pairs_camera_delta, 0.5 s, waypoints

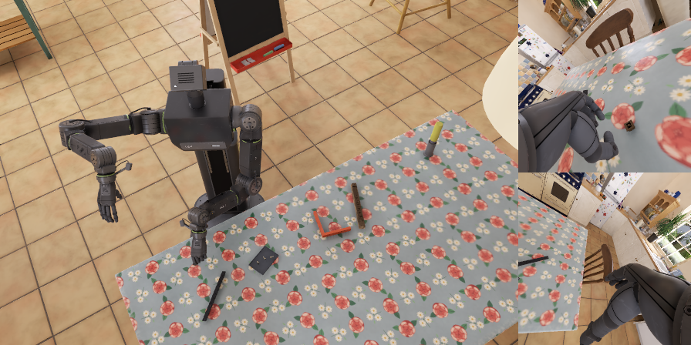R -512 130 1596, 6 60 80, -1 80 -60, 81, tips 13 -10 103, 18 89 104, 3 89 105, -11 90 102, -24 88 86. L -258 366 1882, 7 64 76, 10 -77 64, 12, tips 14 -22 90, 14 -57 92, 5 -37 62, -8 -34 55, -18 -33 50. Base. Camera 2513, -6 -60 -80

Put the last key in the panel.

R: position x=+0 y=+0 z=+0 | L: position x=-13 y=+4 z=-1 rotation rx=+0.1 ry=+0.3 rz=+0.4 grip=-1 thumb thumb_x=+0 thumb_y=+0 thumb_z=+0 index index_x=+0 index_y=+1 index_z=+0 middle middle_x=+0 middle_y=+0 middle_z=+0 ring ring_x=+0 ring_y=+0 ring_z=+0 little little_x=+0 little_y=+0 little_z=+0 | base forward=+0 left=+0 turn_left=+0.0
